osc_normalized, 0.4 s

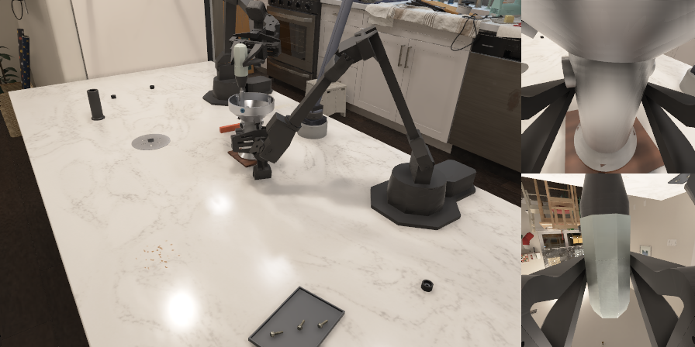R 295 32 291, 85 47 -23, -49 87 -1, 34. L 262 37 84, -32 -94 -13, -95 32 -1, 61. Camera 831 974 565, -47 -73 -49, -84 54 0

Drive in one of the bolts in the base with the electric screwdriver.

[0.001, -0.004, -0.012, 0.006, 0.000, -0.002, 0.10, 0.000, 0.000, 0.000, 0.000, 0.000, 0.000, -0.73]
